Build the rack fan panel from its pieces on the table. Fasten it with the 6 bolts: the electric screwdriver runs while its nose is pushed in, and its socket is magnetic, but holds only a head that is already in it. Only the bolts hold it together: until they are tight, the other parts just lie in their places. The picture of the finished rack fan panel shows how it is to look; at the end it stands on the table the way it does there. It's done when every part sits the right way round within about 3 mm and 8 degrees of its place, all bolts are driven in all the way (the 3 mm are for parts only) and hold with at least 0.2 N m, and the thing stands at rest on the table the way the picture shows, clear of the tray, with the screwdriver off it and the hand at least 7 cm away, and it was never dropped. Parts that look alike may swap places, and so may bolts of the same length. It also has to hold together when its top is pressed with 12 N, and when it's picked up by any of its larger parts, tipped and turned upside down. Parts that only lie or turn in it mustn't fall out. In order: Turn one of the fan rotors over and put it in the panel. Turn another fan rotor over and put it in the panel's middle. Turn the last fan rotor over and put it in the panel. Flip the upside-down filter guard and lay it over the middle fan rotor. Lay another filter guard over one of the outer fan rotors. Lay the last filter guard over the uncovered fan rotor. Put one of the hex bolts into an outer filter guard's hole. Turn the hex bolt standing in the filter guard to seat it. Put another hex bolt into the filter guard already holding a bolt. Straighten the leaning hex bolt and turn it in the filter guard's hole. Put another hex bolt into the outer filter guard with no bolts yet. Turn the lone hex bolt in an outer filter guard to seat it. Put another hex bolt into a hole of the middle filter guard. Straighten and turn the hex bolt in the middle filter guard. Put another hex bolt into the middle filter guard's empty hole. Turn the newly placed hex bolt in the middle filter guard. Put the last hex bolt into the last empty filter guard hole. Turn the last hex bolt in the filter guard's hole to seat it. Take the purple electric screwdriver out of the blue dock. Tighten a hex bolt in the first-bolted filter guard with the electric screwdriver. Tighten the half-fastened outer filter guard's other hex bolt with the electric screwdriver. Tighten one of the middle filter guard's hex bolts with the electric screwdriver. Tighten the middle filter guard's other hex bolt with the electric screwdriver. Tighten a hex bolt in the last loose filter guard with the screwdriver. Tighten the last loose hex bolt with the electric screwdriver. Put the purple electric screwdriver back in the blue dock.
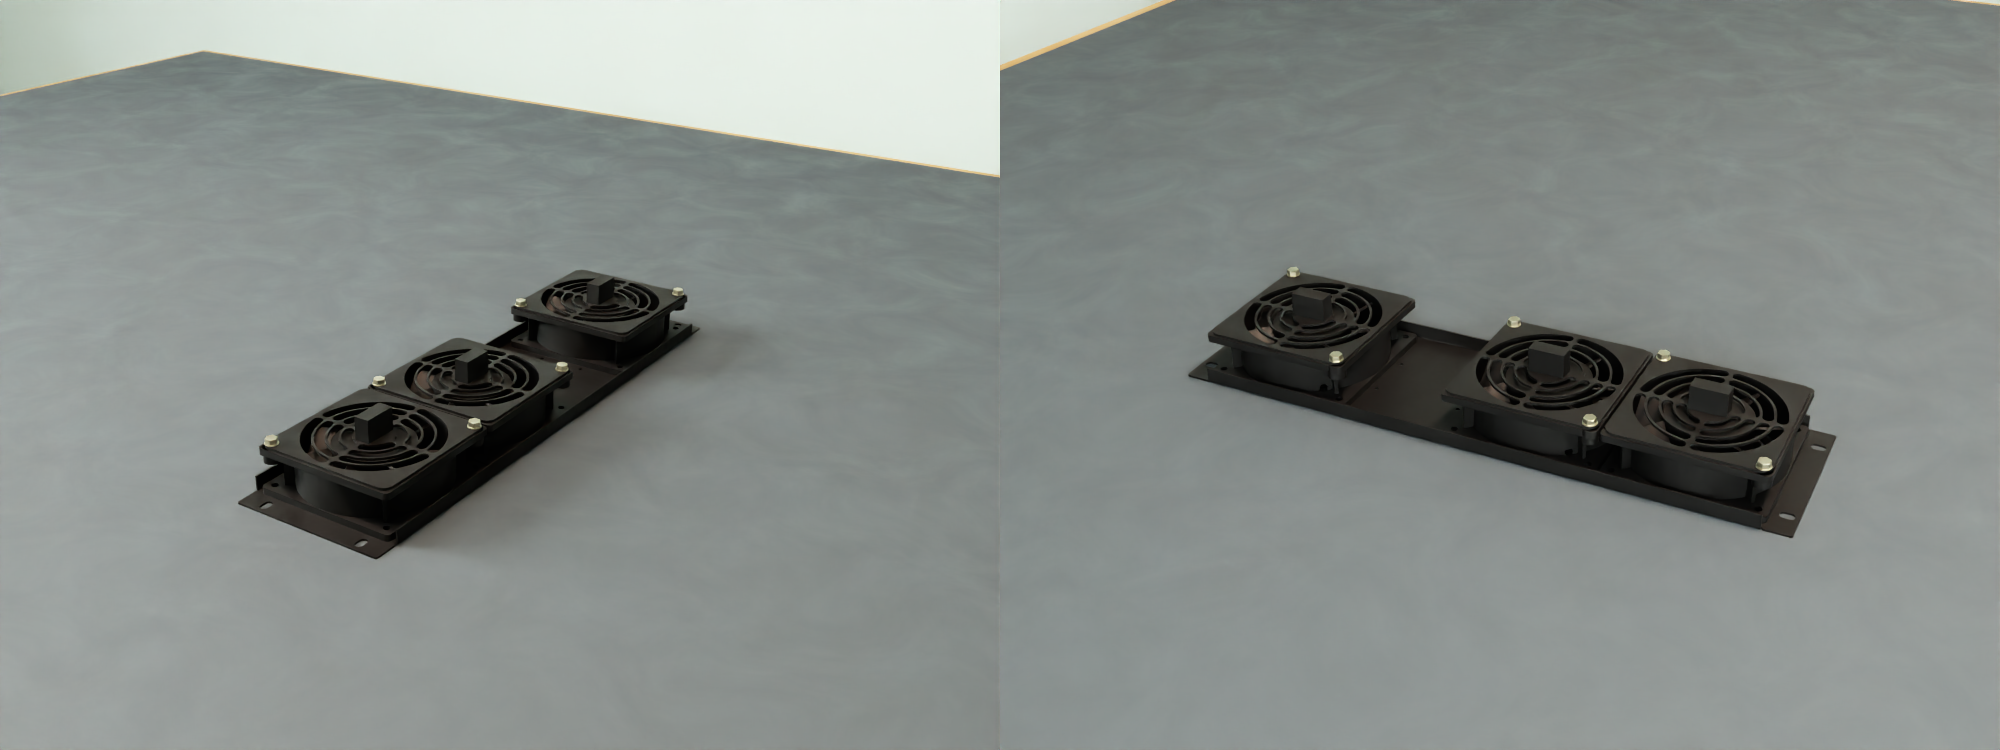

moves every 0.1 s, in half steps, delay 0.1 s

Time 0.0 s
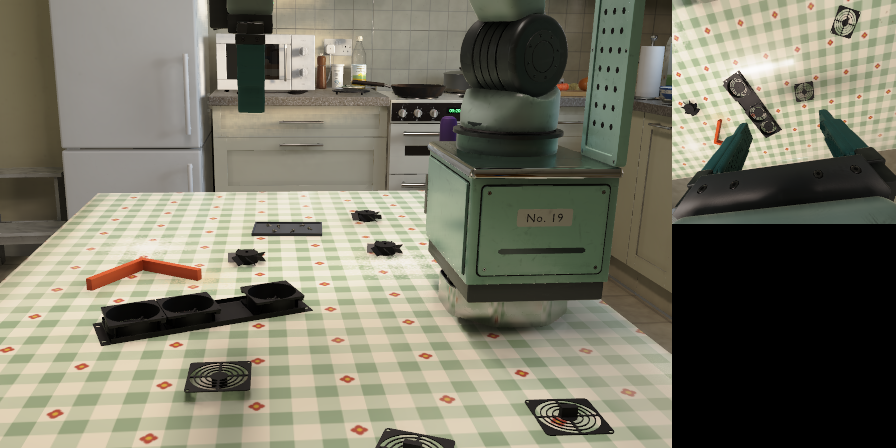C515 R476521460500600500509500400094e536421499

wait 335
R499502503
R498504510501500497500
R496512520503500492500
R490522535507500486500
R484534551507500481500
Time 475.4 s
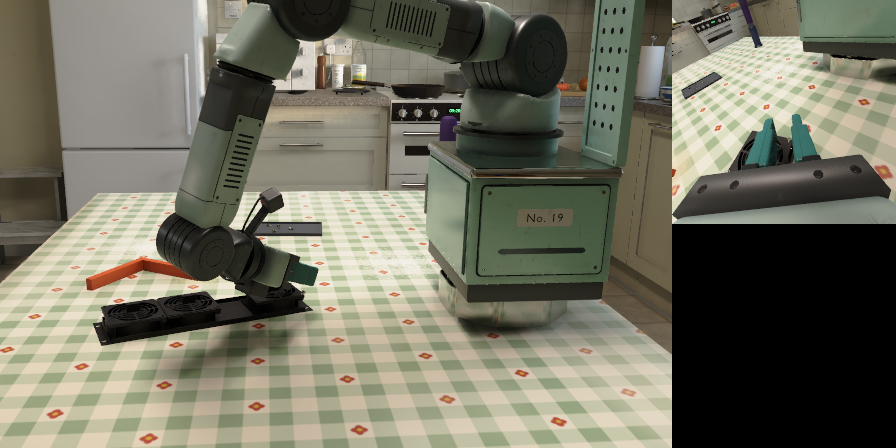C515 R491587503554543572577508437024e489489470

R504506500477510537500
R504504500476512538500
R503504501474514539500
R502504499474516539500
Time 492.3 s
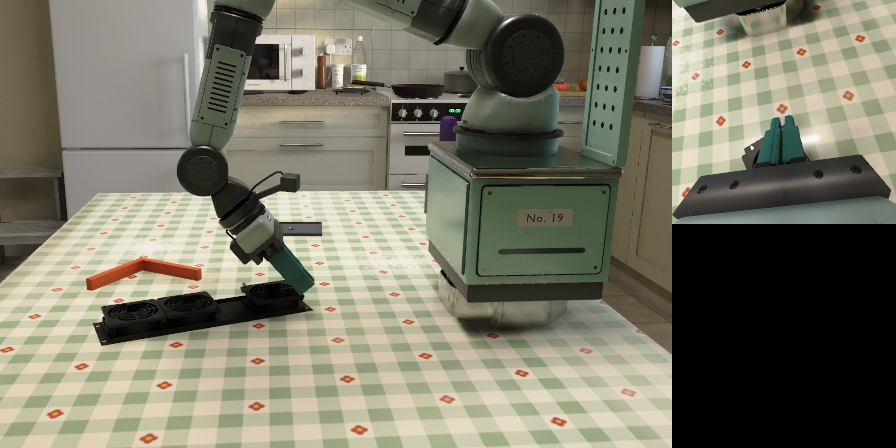C515 R491592501563577504507500400006e482470508

R502500499
hold
hold
hold
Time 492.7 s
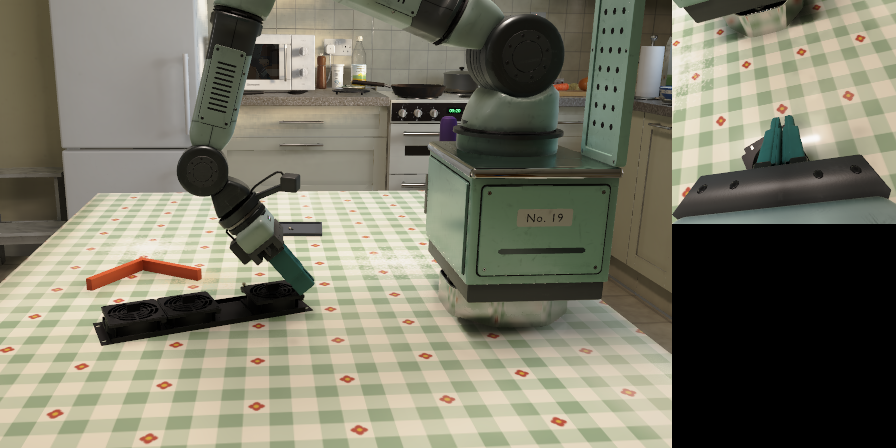C515 R491592501563577505507500400006e482470508

R503500501500500500514
R503500501500500500505
hold
hold
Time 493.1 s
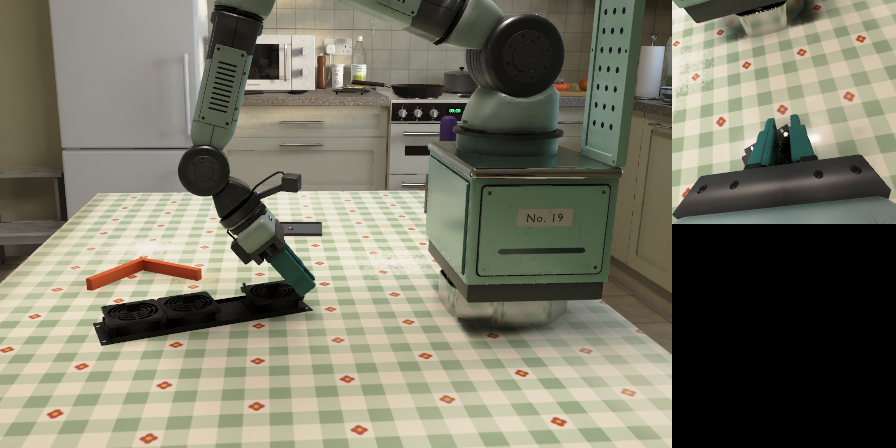C515 R492592502563577505507500400019e482470508

hold
hold
R500498500
R500494500
R500490500
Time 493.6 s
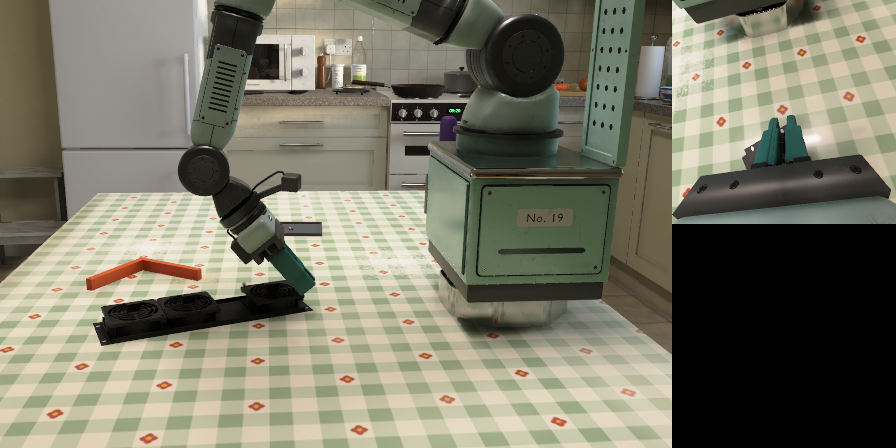C515 R492592502563577505507500400011e482470508

R499488498
R499488498500500500515
R500490500
R500494500
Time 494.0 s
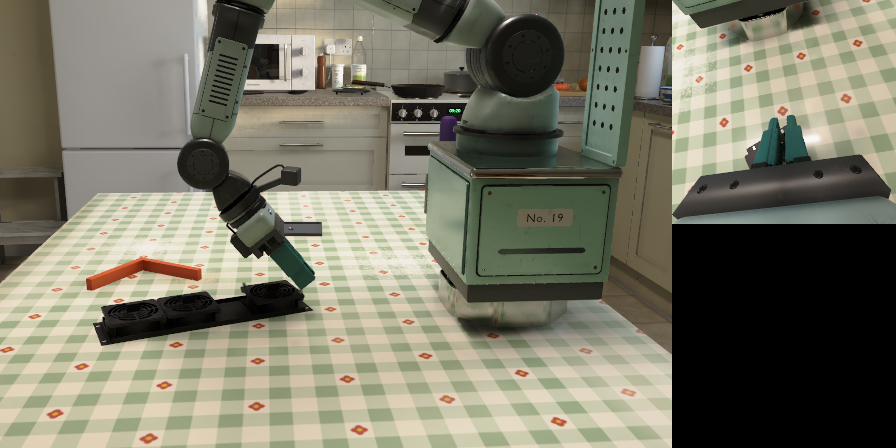C515 R492589501563577505507500400011e483468508

hold
R500498500
hold
hold
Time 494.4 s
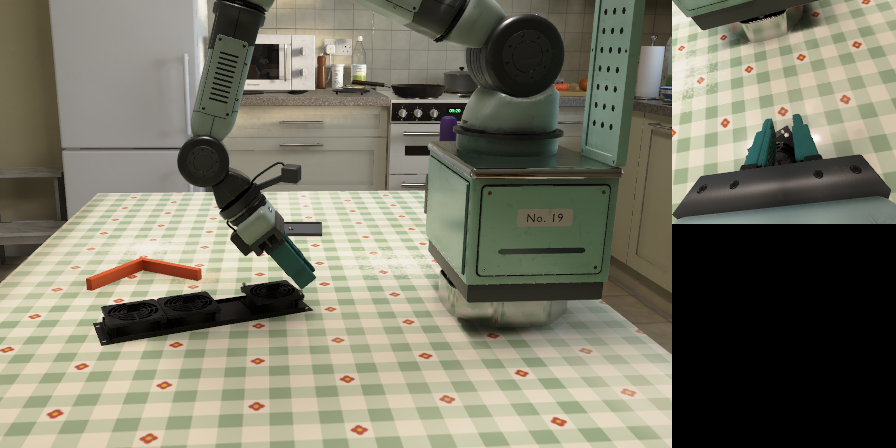C515 R492588501563577505507500400026e484467508

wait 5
Re501502488
hold
hold
hold
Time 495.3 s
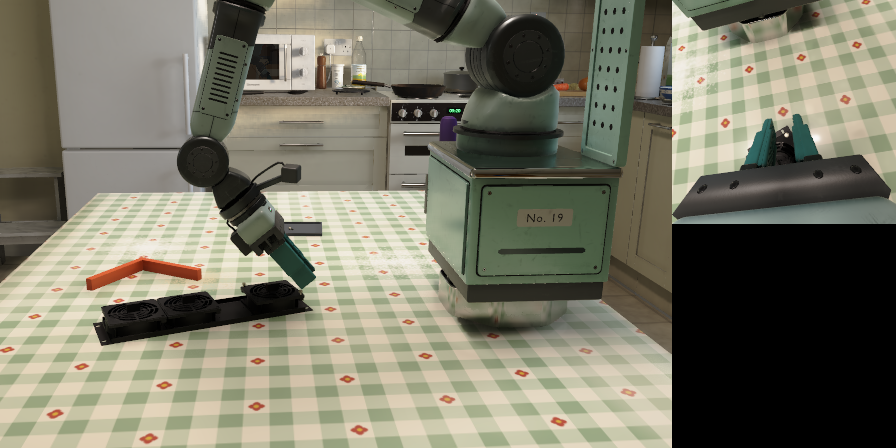C515 R492588501563577505507500400026e484467507

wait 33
R498500501496496502503
R498500501490488507500
R497500499482474517500
R497500499471458529495
R496500500466444536500
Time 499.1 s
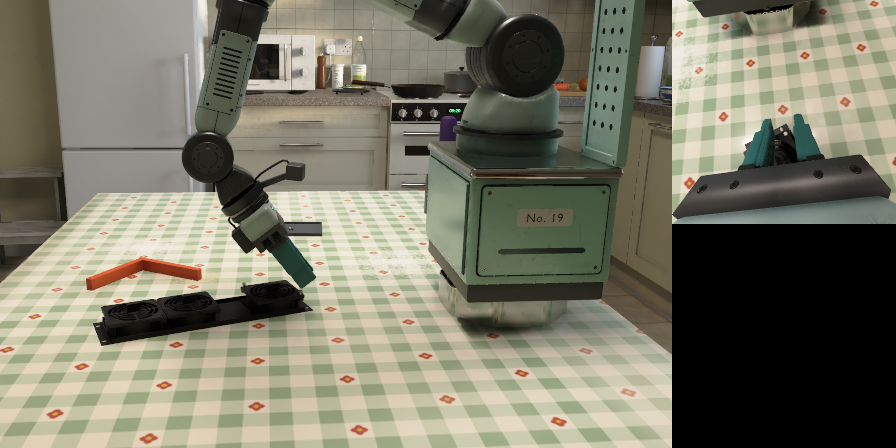C515 R491589501556583505521492403029e486462509

R494502501466434540500
R493504499469430543500
R493504499474426543500
R493504499479424541500
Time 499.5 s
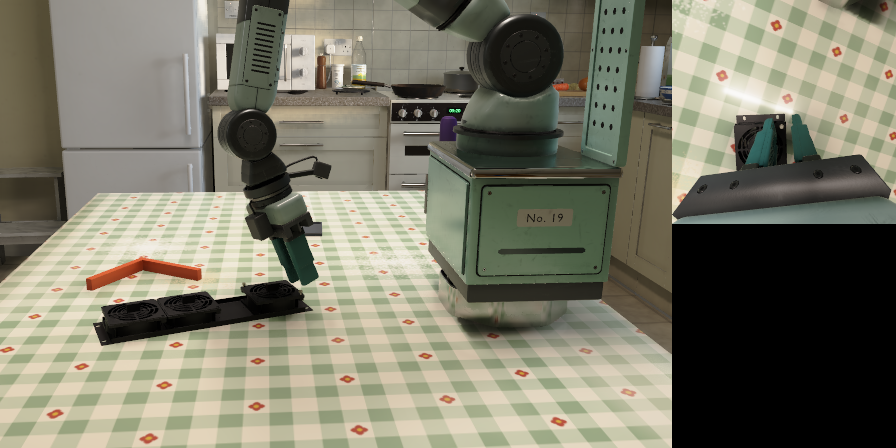C515 R490589501531595504562483423024e490455512

R494506501486424535500
R496504500488418527500
R497502499492410517500
R499502498497406508500
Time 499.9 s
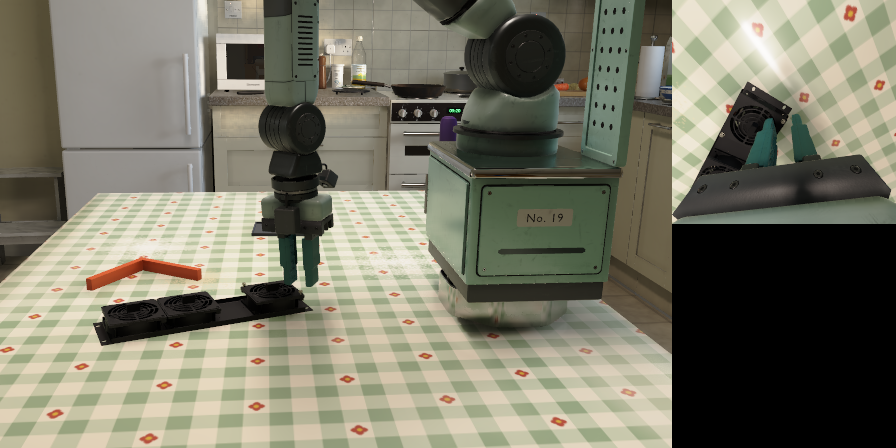C515 R489590501504600501596497473024e495450504

R500502500499400503500
R500500500500404500500
R498500501500410500500
R498500501500428500500
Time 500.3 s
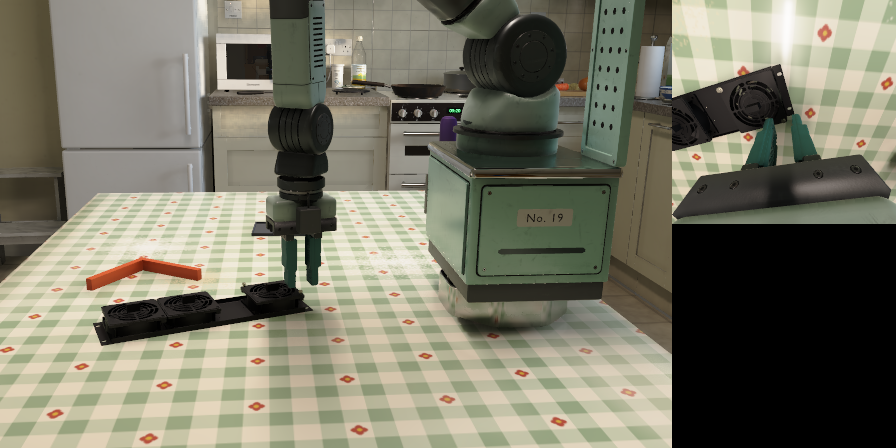C515 R489590501500600500591500542024e496450499

R500500500500448500500
R500500500500470500500
R500500500500488500500
hold
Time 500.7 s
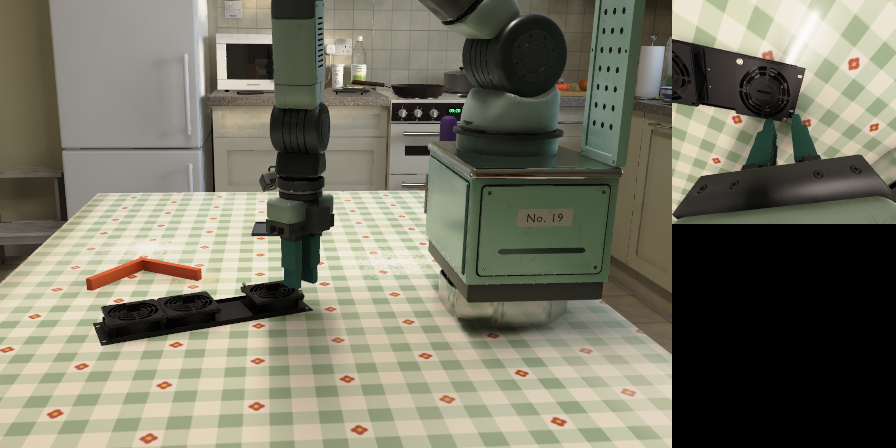C515 R489590501500600500566500575024e496450497

hold
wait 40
R500500500500500500488
R500500500498500501500
R500502500496500500500
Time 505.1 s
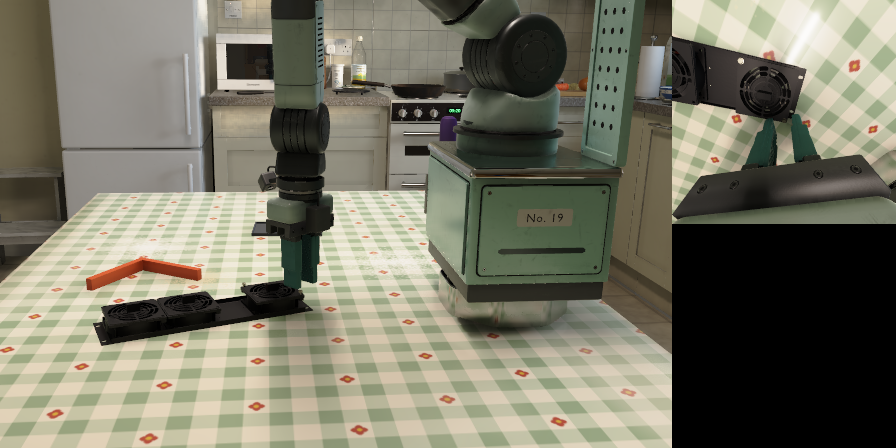C515 R489590501500600500566500575024e496450497

R500506500495500498500
R501508502492500497500
R501510502492500497500
R500510500492500497500
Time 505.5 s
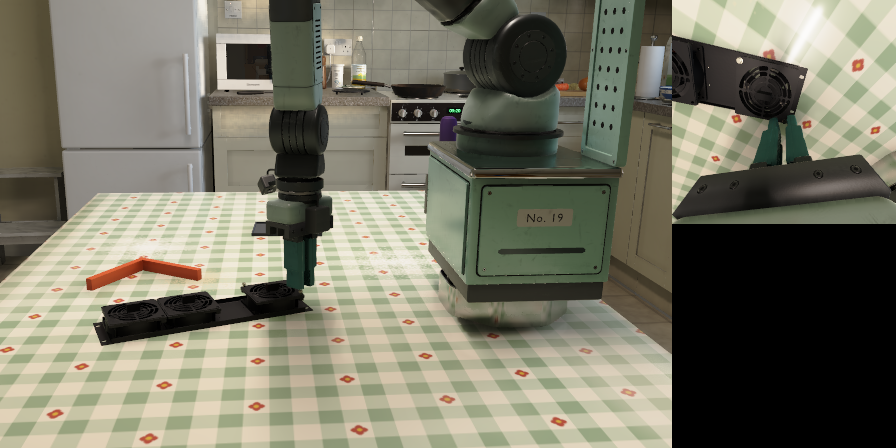C515 R489592501501600495566503575012e494452502

R499508498
R500504500498500501488
R500502500
hold
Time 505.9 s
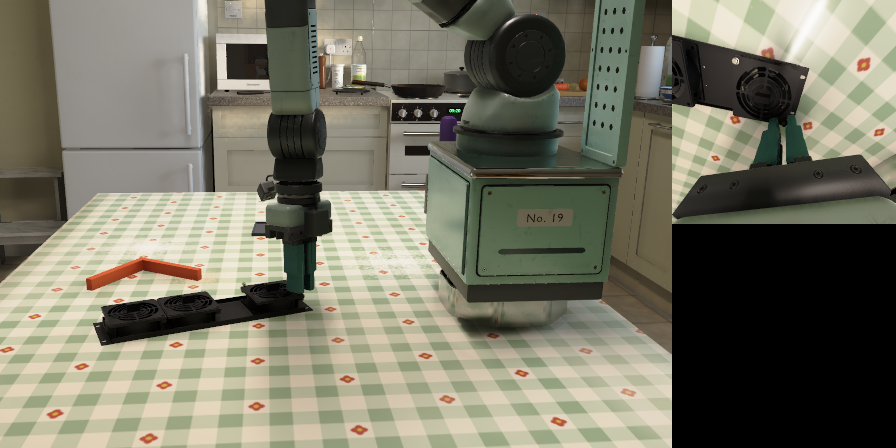C515 R489593501502600492566505575012e493453504

hold
hold
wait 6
R500500500504500500500
R500502500507500501500
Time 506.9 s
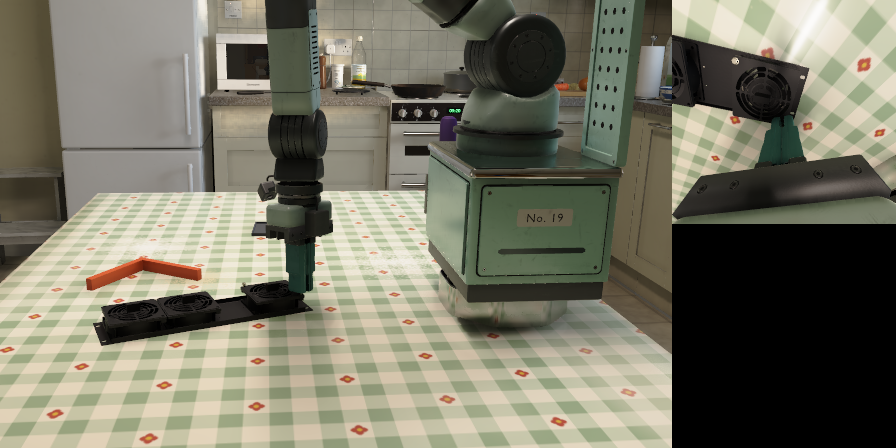C515 R489593501502600492566505575004e493453503

R500502500510500502500
R500502500511498504500
hold
R500502500503500501500
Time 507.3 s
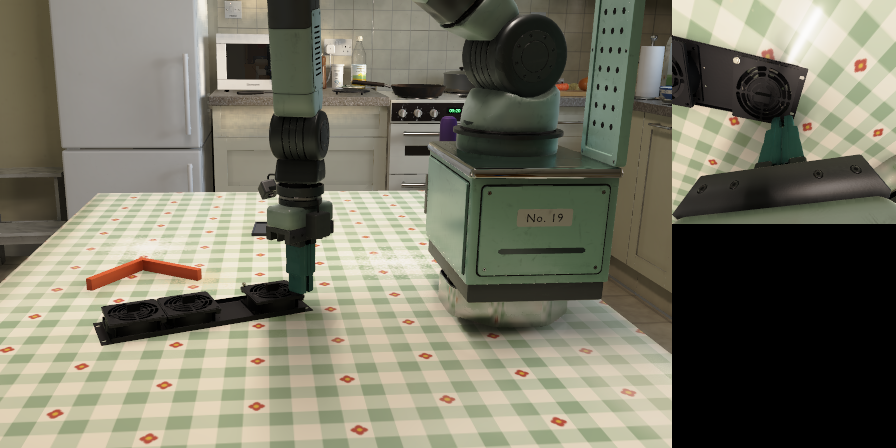C515 R489593501500600498566501576004e495453495

hold
hold
hold
hold
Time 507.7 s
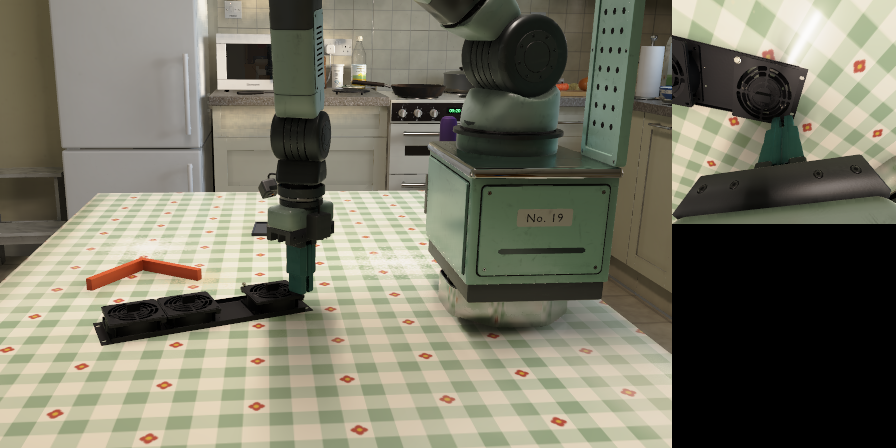C515 R489593501500600499565501576004e495453493

hold
R500502500500506500500
R500504500500520500500
R500504500500542500500
R500504500500568500500
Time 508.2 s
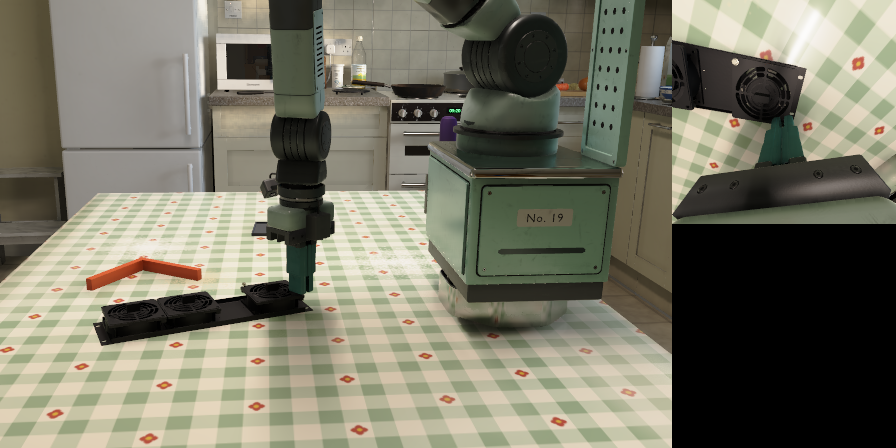C515 R489593501500600500570500571004e495453493

R500504500500586500500
R500504500500594500500
R500504500500596500500
R500504500500598500500
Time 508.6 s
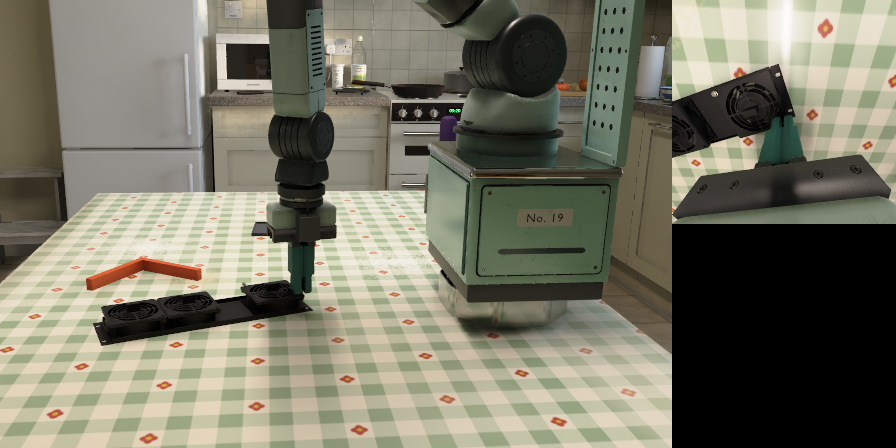C515 R489593501500600500599500513004e494453497

R500504500500596500500
R500504500500596500500
R500504500498596501500
R498504501498596501500
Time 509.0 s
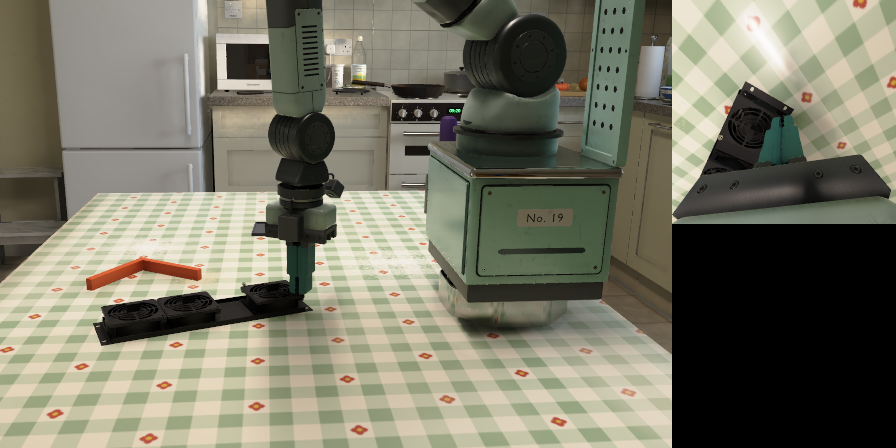C515 R489593501500600500585501447004e494453500

R498504501500594500500
R498504501500596500500
R498504501498598501500
R498504501498596501500
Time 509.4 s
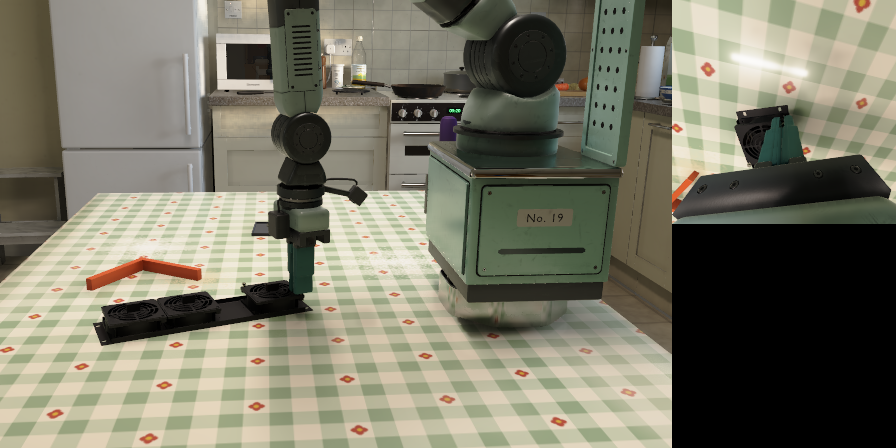C515 R489593501500600500539500408004e493453501

R498504501500594500500
R498504501501594502500
R498504501501596502500
R499504503500594500500
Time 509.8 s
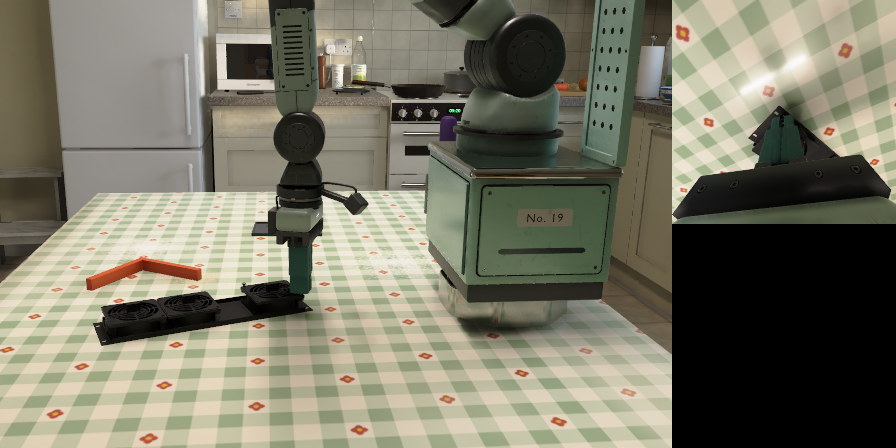C515 R489593501500600500472500404004e493453503

R499504503500586500500
R499504503501572502500
R499504503501544502500
R499504503500518500500
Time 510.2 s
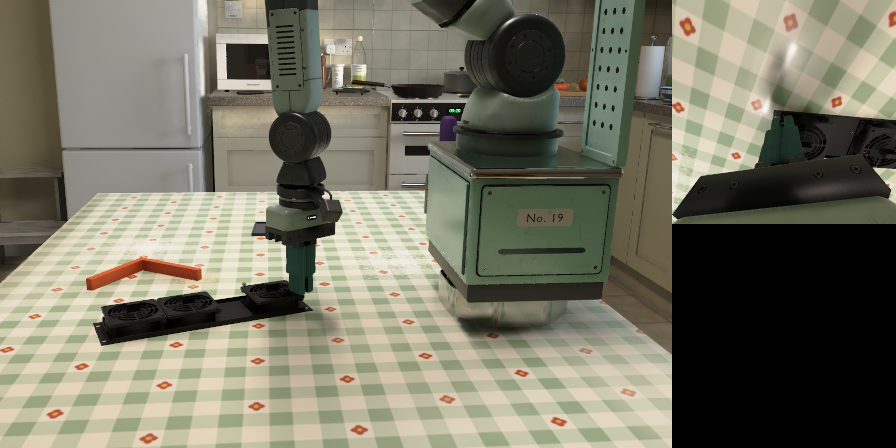C515 R489593501500600500422500438004e492453505

hold
hold
hold
hold
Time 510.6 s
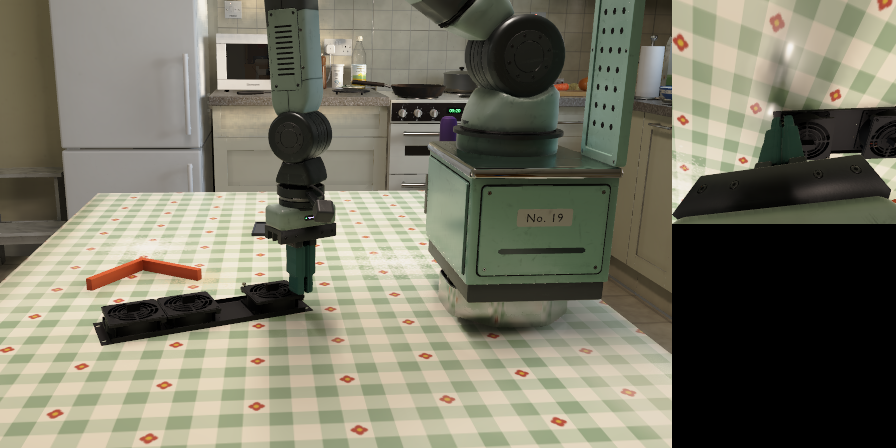C515 R489593501500600499417500444004e492453506

hold
hold
hold
hold
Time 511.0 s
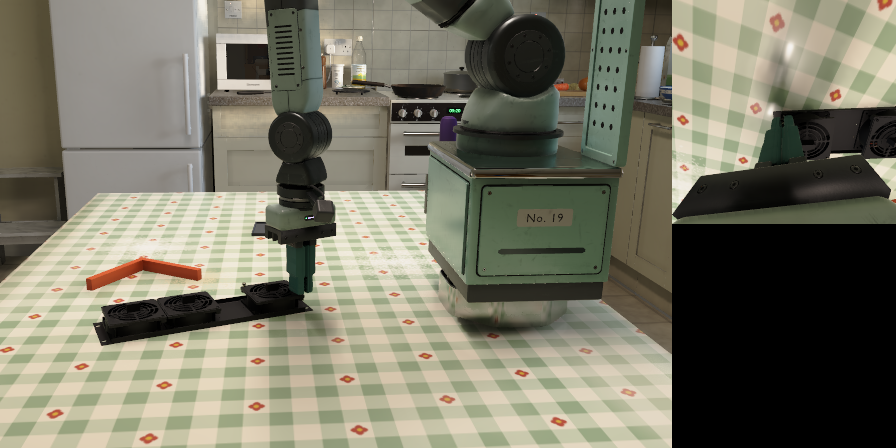C515 R489593501500600499417500444004e492453506

hold
hold
hold
hold
